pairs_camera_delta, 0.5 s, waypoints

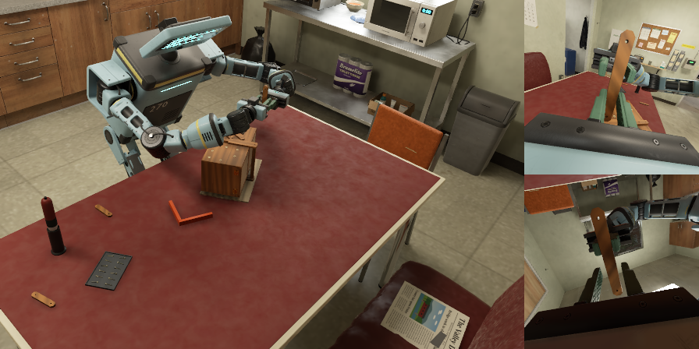R 6 -293 1784, 44 -50 75, -89 -32 31, 35. L 10 -271 1823, -44 50 -75, -90 -32 31, 18. Base. Camera 1174, 8 -80 -59

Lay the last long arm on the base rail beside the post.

R: position x=+2 y=-1 z=+2 grip=-34 | L: position x=+0 y=+0 z=-1 grip=-18 | base forward=+0 left=+0 turn_left=+0.0
